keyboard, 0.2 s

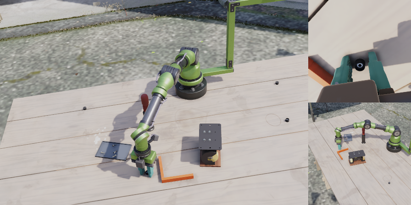R -159 1197 983, 0 100 0, -92 0 39, 30. Camera 1210, -7 64 77, 99 11 0

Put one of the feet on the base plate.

> f2 x29
